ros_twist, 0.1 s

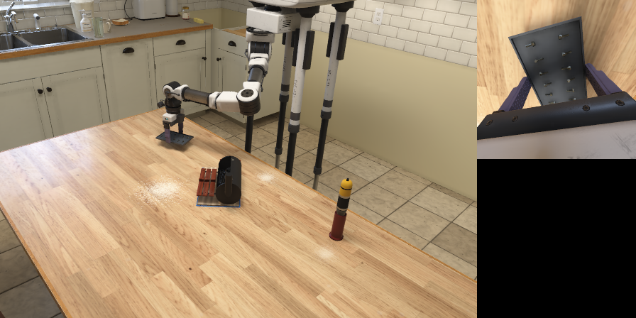R 652 -115 50, 0 0 -100, -92 -39 0, 96. Base. Camera 1571 1298 891, -60 -63 -50, -74 67 4

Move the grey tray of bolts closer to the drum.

twist: {linear: {x: 0.068, y: 0.124, z: -0.015}, angular: {x: -0.03, y: 0.03, z: 0.69}}
gripper: {position: 0.080}
cmd_vel: {linear: {x: 0.000, y: 0.000}, angular: {z: 0.00}}
